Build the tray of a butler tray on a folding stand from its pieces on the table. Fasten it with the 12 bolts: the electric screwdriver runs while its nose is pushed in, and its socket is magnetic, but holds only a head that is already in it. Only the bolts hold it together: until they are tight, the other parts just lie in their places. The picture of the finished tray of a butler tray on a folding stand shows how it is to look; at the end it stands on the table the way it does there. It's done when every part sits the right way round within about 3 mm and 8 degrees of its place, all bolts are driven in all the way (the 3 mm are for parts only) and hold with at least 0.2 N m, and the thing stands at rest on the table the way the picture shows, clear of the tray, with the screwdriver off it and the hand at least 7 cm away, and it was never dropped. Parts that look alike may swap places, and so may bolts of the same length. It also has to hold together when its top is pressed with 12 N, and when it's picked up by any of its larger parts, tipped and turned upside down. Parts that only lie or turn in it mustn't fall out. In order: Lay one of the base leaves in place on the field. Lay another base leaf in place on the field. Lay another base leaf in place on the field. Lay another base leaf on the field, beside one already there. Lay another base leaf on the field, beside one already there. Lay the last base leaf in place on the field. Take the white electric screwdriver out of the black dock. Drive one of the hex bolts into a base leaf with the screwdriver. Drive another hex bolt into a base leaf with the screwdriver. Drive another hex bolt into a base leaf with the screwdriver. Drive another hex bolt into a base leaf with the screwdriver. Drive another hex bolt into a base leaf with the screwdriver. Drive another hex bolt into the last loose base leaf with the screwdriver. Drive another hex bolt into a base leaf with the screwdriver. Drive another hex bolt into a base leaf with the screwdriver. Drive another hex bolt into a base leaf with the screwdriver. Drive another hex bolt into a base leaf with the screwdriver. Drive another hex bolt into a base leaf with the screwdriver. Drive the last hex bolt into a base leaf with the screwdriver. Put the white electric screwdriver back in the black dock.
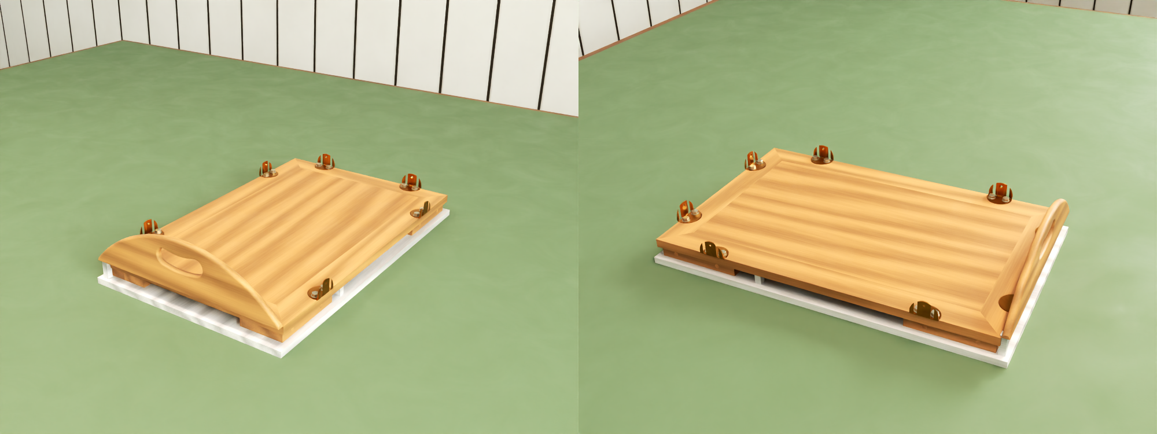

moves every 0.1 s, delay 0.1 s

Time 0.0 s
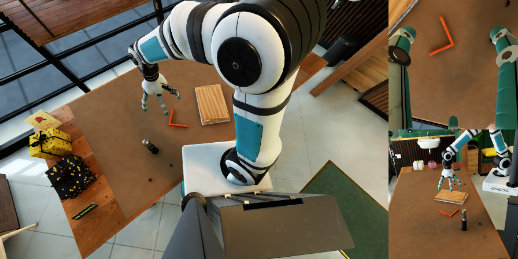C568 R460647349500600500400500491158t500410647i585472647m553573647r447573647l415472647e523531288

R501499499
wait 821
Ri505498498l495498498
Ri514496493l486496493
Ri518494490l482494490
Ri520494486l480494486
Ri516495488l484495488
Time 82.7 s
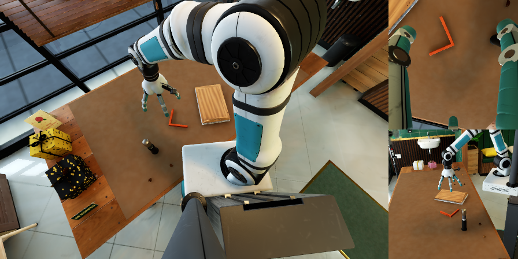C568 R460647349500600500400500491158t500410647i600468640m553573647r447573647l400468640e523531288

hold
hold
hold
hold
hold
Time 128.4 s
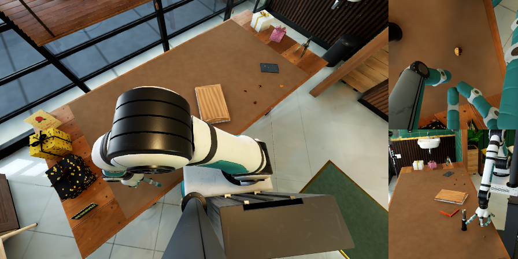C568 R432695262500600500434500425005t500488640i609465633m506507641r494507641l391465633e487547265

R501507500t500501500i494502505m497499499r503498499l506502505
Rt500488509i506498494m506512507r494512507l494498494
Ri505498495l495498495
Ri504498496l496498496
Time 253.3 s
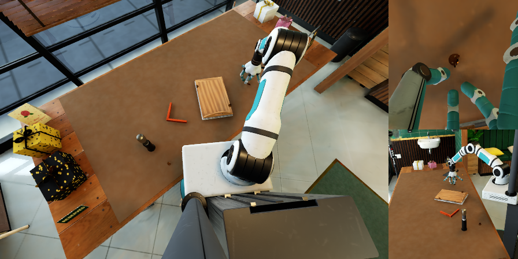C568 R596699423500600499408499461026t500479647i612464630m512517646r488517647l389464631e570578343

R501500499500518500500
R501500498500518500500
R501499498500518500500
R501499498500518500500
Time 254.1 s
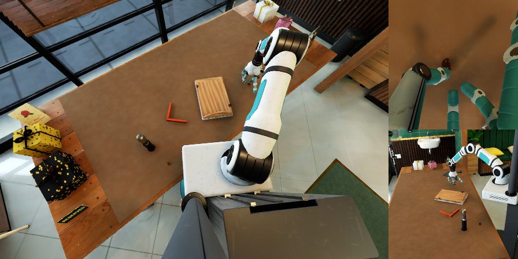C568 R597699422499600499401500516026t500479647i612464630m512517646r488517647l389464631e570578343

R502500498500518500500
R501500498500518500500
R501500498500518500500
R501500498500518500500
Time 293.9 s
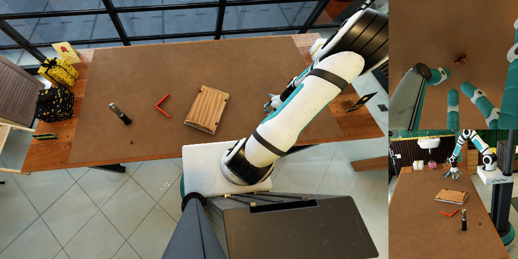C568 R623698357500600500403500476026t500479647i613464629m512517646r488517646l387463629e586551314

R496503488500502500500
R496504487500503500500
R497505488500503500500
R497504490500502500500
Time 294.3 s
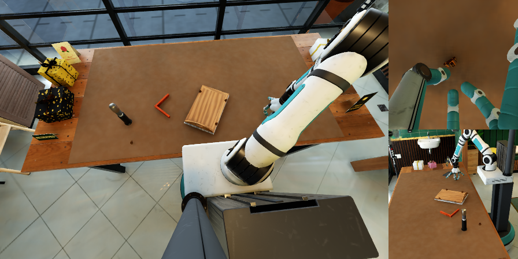C568 R622700352500600500402500480026t500479647i613464629m512517646r488517646l387463629e586551313

R497505493
R499506497
R499506499
R499505500
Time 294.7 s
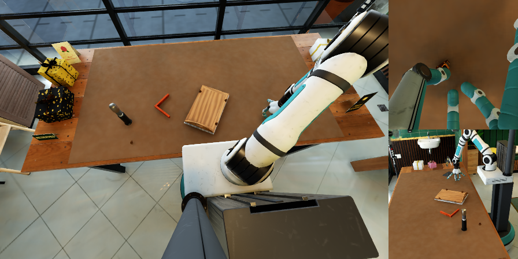C568 R621704351500600500402499480026t500479647i613464629m512517646r488517646l387463629e587552313

R501502500
R504500500
R506499500
R506499500
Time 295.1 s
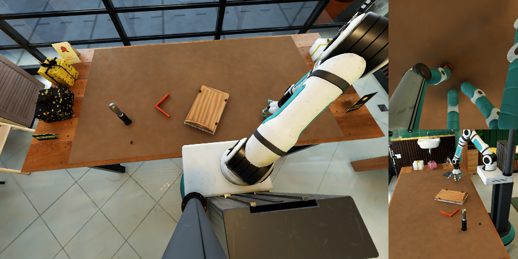C568 R623704351500600500402500480026t500479647i613464629m512517646r488517646l387463629e588553314

R507499500
R508498501
R507495501
R506493501
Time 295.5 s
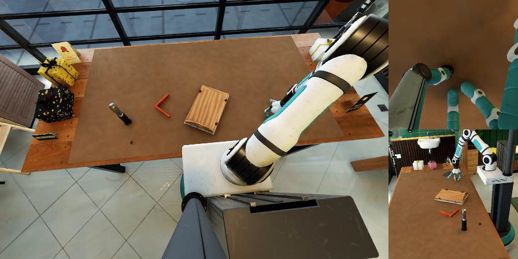C568 R626703351499600500402499480026t500479647i613464629m512517646r488517646l387463629e589554313

R505489500
R504486499
R502489500500506500500
R502495502500514500500
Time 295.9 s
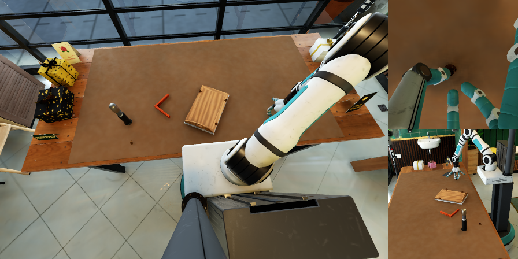C568 R628699352500600500401500484026t500479647i613464629m512517646r488517646l387463629e588552312

R502499502500518500500
R502500502500519500500
R502500502500519500500
R502499503500518500500
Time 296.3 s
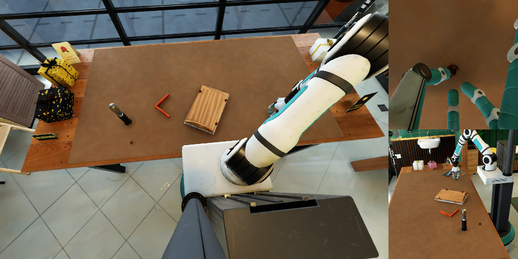C568 R629699353499600500401500512026t500479647i613464629m512517646r488517646l387463629e589552312

R502499502500518500500
R503499502500519500500
R503499501500519500500
R503499501500518500500
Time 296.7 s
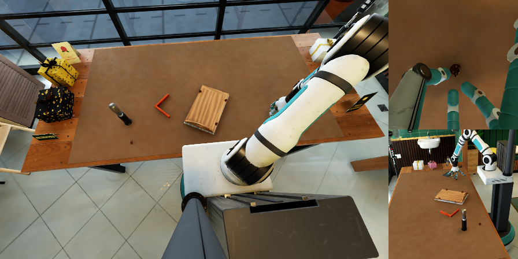C568 R631699354499600499410500543026t500479647i613464629m512517646r488517646l387463629e589553313

R503499501500518500500
R503498500500518500500
R502498500500519499500
R502499500500519499500
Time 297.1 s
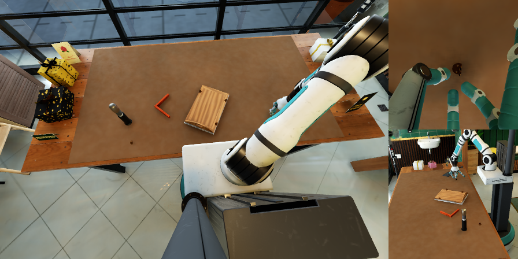C568 R632699355500600499423500564026t500479647i613464629m512517646r488517646l387463629e590553313

R502499500500518500500
R503499499500518500500
R503498499501518500500
R502498498501518500500
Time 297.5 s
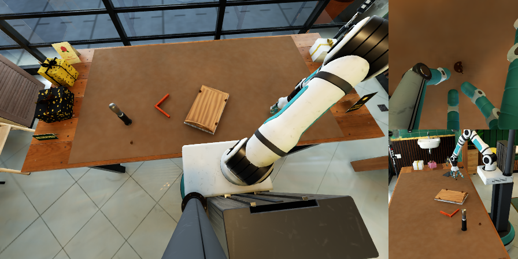C568 R633699355500600500444500583026t500479647i613464629m512517646r488517646l387463629e590554312

R502499498500519500500
R502499498500519500500
R502499498500518500500
R502498498500518500500
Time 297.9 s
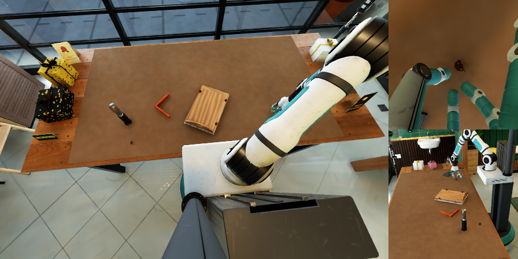C568 R634698354500600500469500595026t500479647i613464629m512517646r488517646l387463629e591554312

R502498498500519500500
R501499498500519500500
R501499497500518500500
R501499496500518500500
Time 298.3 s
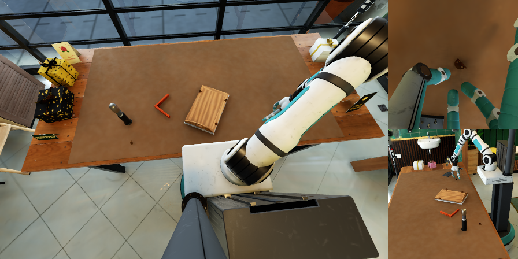C568 R635698354499600500498500600026t500479647i613464629m512517646r488517646l387463629e591554312

R501499496500518500500
R500500497500518499500
R500499497500519499500
R499498496500519500500
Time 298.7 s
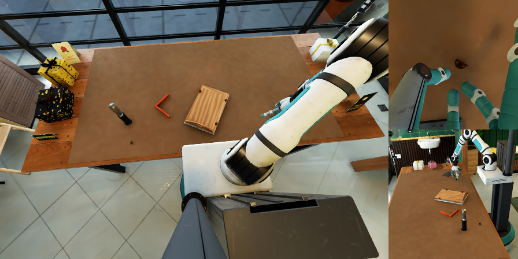C568 R635698353500600500526500597026t500479647i613464629m512517646r488517646l387463629e591554311

R499498496500518500500
R499499497500518500500
R499500497500518500500
R499500496500519500500
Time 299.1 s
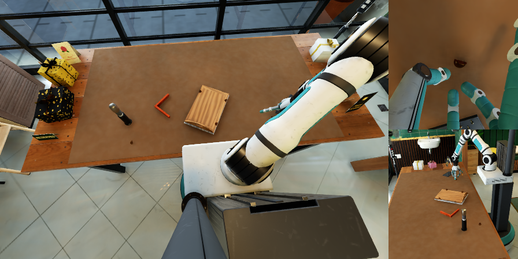C568 R635698352500600499552501586026t500479647i613464629m512517646r488517646l387463629e591553311

R499499496500519500500
R498498496500518500500
R498498496501518500500
R498499496501518500500
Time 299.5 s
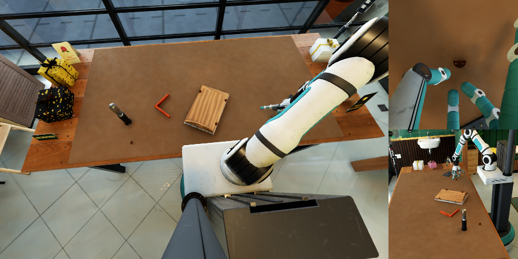C568 R635698350500600500574500567026t500479647i613464629m512517646r488517646l387463629e591552310

R498499496500519500500
R498499496500519500500
R498499496500518500500
R497498496500518500500
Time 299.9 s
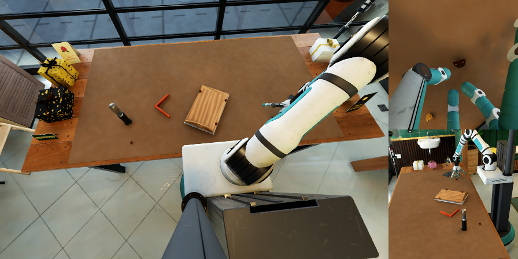C568 R634698349500600500590500544026t500479647i613464629m512517646r488517646l387463629e591552309

R497498497500518500500
R496499498500518500500
R497500498500513500500
hold
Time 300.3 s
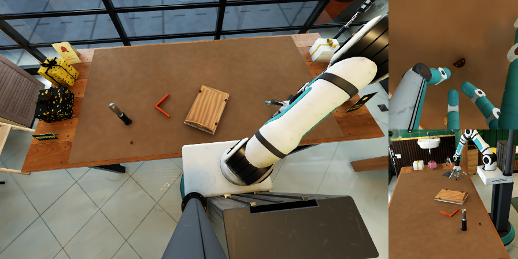C568 R633698348500600500598500519026t500479647i613464629m512517646r488517646l387463629e591551309

R499499499
R499499499500500500500
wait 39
R498500501
R494503504
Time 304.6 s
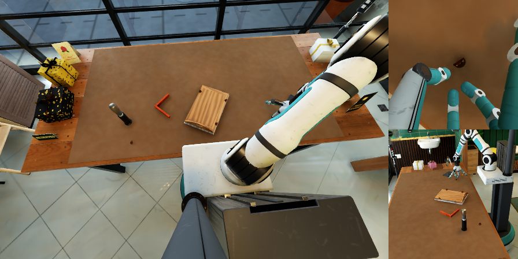C568 R633698348500600500598500519026t500479647i613464629m512517646r488517646l387463629e590551309

R491506507
R490507508
R492507508500501500500
R495507505
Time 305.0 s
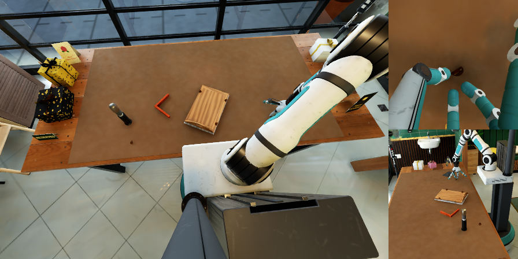C568 R629701351500600499598500519026t500479647i613464629m512517646r488517646l387463629e590553312

R498507502
R500506500
R500505500
R499504499
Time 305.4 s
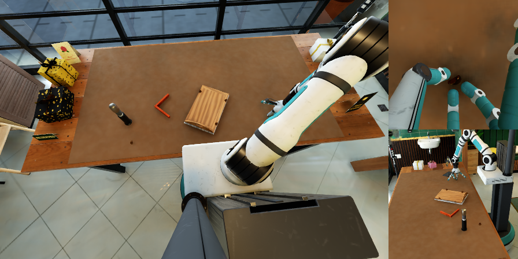C568 R629704352500600499598501518026t500479647i613464629m512517646r488517646l387463629e591555314

R499502499
hold
Rt500501500m500499500
Rt500505500m498497500r502497500
Rm498496500r503496500
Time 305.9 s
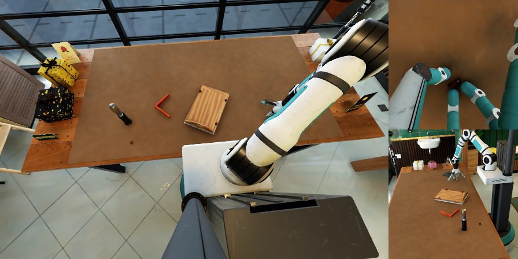C568 R629705352500600499598501518025t500480647i613464629m512517646r488517646l387463629e591556314

Rt500505500m497496500
Rt500504500m497496500r503496500
Rt500502499m499499499r501499499l501500501
Rt500505497i498500502m497496498r503496498l503501503
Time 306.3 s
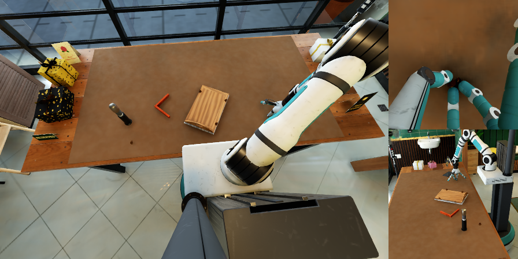C568 R629705352500600499598501518014t500486647i613464629m509512647r491512647l387463629e591556314

Rt500508495i494502505m496494496r504494496l506502505
Rt500508496m496494497r504494497l507502506
Ri494502505l506502505
Ri494502505l506502505
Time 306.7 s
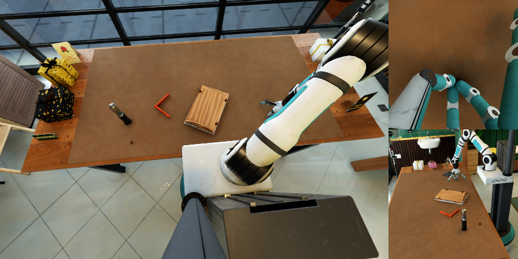C568 R629705352500600499598501519002t500493643i607465634m507507644r493507644l393465634e591556314

Ri494502505l506502505
Ri494502504l506502504
Ri494502504l505501503
hold
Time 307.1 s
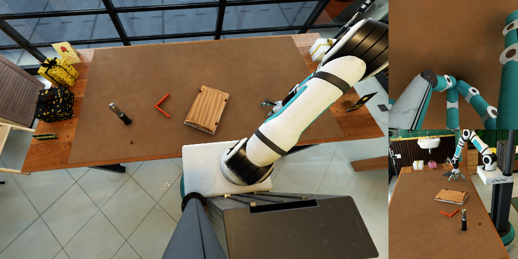C568 R629705352500600499598501519002t500493643i599468640m507507644r493507644l401468640e591556314

Ri494502503l504501503
Rl505502503
Ri496501502l504501502
Ri495501502l499500499
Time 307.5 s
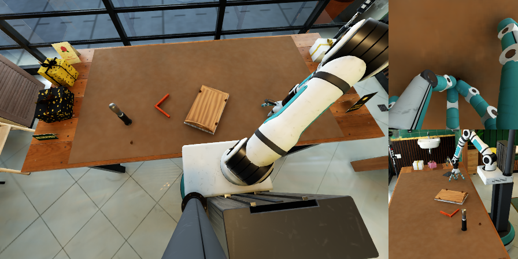C568 R629705352500600499598501518002t500493643i594470643m507507644r493507644l406469643e591556314

Ri495501502l501500500
Rl503501501
R500497499
R500494499l504501502
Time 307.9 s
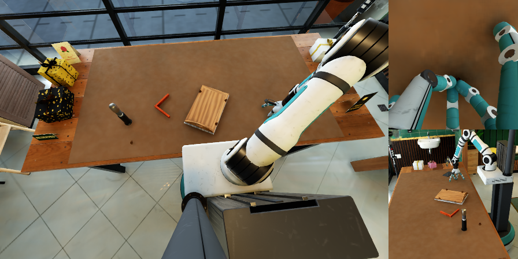C568 R629705352500600499598501519002t500493643i589471645m507507644r493507644l408470644e591556314

R500489499l503501501
R500484499
R500487499
hold
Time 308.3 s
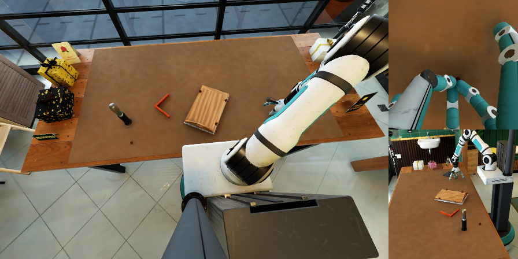C568 R629700353500600500598500519002t500493643i589471645m507507644r493507644l411471645e589553312

hold
hold
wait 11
R499491500
R499481500
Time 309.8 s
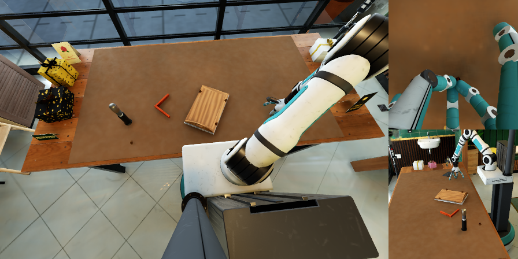C568 R629700352499600499598501518002t500493643i589471645m507507644r493507644l411471645e589552312

R496477504500491500500
R491480510500478500500
R486486516500470500500
R483490518500467500500
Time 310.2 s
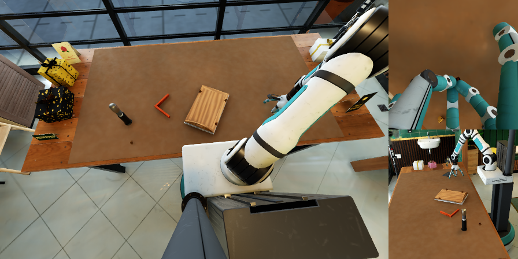C568 R626691356500600499592500539002t500494643i589471645m507507644r493507644l411471645e584548310

R481493519500466500500
R480494519501465500500
R479495519501466500500
R478497518500466500500
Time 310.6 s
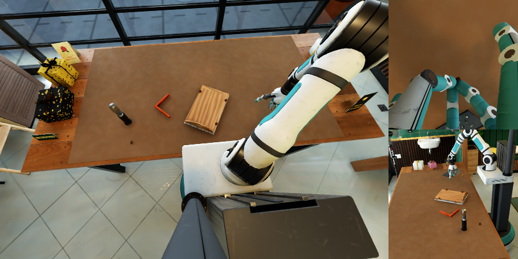C568 R618688364500600500560500580002t500494643i589471645m507507644r493507644l411471645e579547313

R477499518500466501500
R476499518500466501500
R476499518500466500500
R476500517501466500500
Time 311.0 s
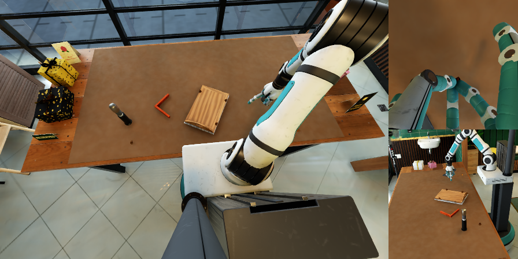C568 R607688374500600499506501600002t500494643i589471645m507507644r493507644l411471645e574547317

R474499516501466500500
R472497516500466500500
R472496515500466500500
R472497514500466501500
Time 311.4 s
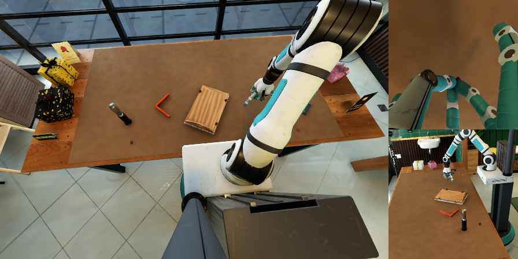C568 R595687381500600500455501589002t500494643i589471645m507507644r493507644l411471645e568548320

R473498514500466501500
R473500514501466500500
R472500512501466500500
R472500511500466500500
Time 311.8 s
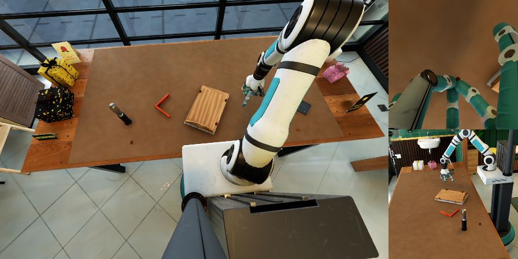C568 R585687387500600500420500560002t500494643i589471645m507507644r493507644l411471645e563548323

R472499510500466500500
R472499509500466501500
R472499509500466501500
R473499509500466500500
